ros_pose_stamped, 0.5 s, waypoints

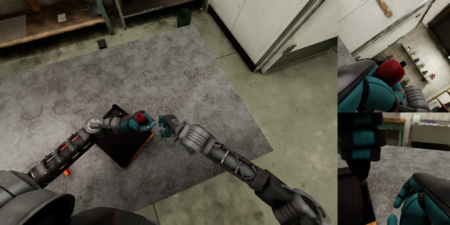R 348 124 94, -30 39 -87, 80 61 0, 7, tips 18 32 107, 18 63 108, 7 43 74, -10 40 66. L 305 114 241, -18 -98 4, -98 18 -2, 0, tips 35 -62 103, 20 -36 70, 5 -35 70, -9 -31 64. Base. Camera 211 22 738, 33 14 -93, 40 -92 0
right_pose: {position: {x: 0.3479, y: 0.1237, z: 0.0942}, orientation: {x: -0.429, y: -0.866, z: -0.113, w: 0.230}}
right_gripper: {position: 0.0066}
right_thumb: {thumb_x: 0.0181, thumb_y: 0.0315, thumb_z: 0.1069}
right_index: {index_x: 0.0179, index_y: 0.0628, index_z: 0.1079}
right_middle: {middle_x: 0.0066, middle_y: 0.0434, middle_z: 0.0742}
right_ring: {ring_x: -0.0099, ring_y: 0.0402, ring_z: 0.0659}
left_pose: {position: {x: 0.3054, y: 0.1144, z: 0.2412}, orientation: {x: 0.438, y: -0.538, z: 0.468, w: 0.547}}
left_gripper: {position: 0.0000}
left_thumb: {thumb_x: 0.0352, thumb_y: -0.0623, thumb_z: 0.1031}
left_index: {index_x: 0.0197, index_y: -0.0359, index_z: 0.0703}
left_middle: {middle_x: 0.0053, middle_y: -0.0349, middle_z: 0.0697}
left_ring: {ring_x: -0.0092, ring_y: -0.0315, ring_z: 0.0638}
base: {forward: 0.0000, left: 0.0000, turn_left: 0.000}

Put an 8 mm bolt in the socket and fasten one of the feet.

right_pose: {position: {x: 0.3482, y: 0.1236, z: 0.0940}, orientation: {x: -0.429, y: -0.866, z: -0.113, w: 0.230}}
right_gripper: {position: 0.0068}
right_thumb: {thumb_x: 0.0182, thumb_y: 0.0318, thumb_z: 0.1069}
right_index: {index_x: 0.0179, index_y: 0.0627, index_z: 0.1078}
right_middle: {middle_x: 0.0066, middle_y: 0.0436, middle_z: 0.0737}
right_ring: {ring_x: -0.0099, ring_y: 0.0404, ring_z: 0.0656}
left_pose: {position: {x: 0.3050, y: 0.1141, z: 0.2324}, orientation: {x: 0.439, y: -0.540, z: 0.467, w: 0.545}}
left_thumb: {thumb_x: 0.0347, thumb_y: -0.0638, thumb_z: 0.1027}
left_index: {index_x: 0.0216, index_y: -0.0458, index_z: 0.0556}
left_middle: {middle_x: 0.0051, middle_y: -0.0433, middle_z: 0.0581}
left_ring: {ring_x: -0.0098, ring_y: -0.0416, ring_z: 0.0539}
base: {forward: -0.0001, left: 0.0000, turn_left: 0.000}
